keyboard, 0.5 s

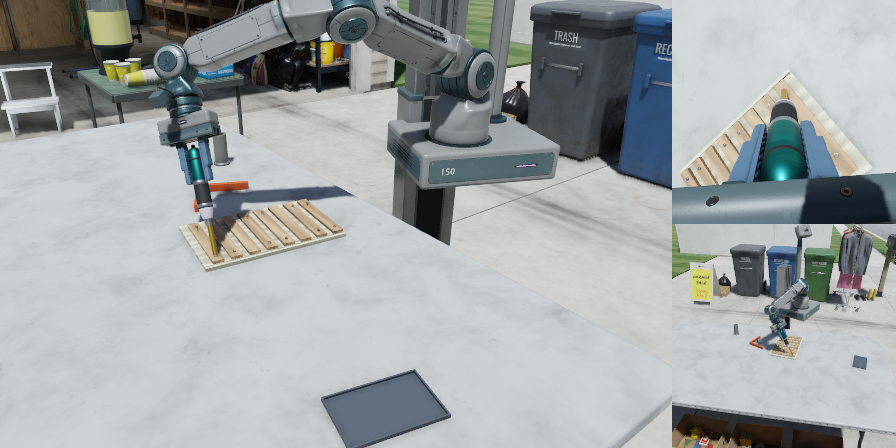R -271 398 1014, 20 88 -42, -96 26 11, 30. Base. Camera 556, 0 44 90, 100 0 0

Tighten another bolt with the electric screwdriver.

> a7 r18 w14 i4 j2 x30
